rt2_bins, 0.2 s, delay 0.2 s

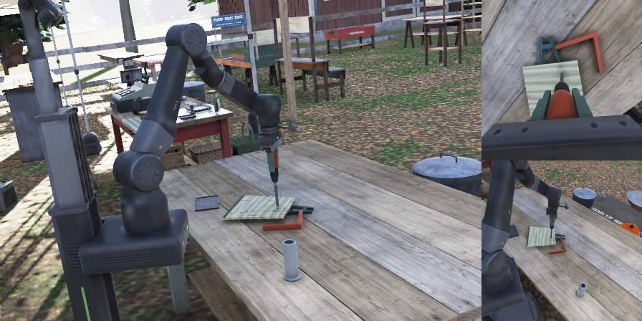R 479 285 189, 0 0 -100, -36 -93 0, 36. Base. Camera 412 -1543 740, -3 96 -27, 99 -1 -11

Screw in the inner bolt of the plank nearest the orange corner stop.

0 128 127 127 128 128 128 255 128 128 128
